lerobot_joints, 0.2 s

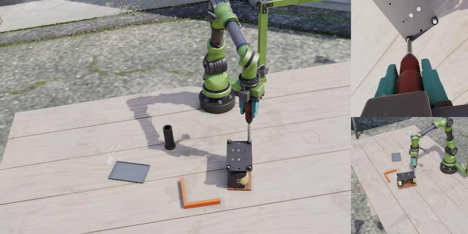R joints -8 12 -2 91 -27 92 19, 399 48 256, 1 1 -100, -65 -76 -1, 35. Camera 1516 -245 1210, -77 2 -64, 11 99 -11
{"j1.pos": -8.0, "j2.pos": 11.9, "j3.pos": -1.6, "j4.pos": 90.6, "j5.pos": -26.7, "j6.pos": 92.0, "j7.pos": 19.3, "grip.pos": 37}

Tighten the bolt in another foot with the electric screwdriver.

{"j1.pos": -8.1, "j2.pos": 12.4, "j3.pos": -1.6, "j4.pos": 90.5, "j5.pos": -26.8, "j6.pos": 91.9, "j7.pos": 19.5, "grip.pos": 0}
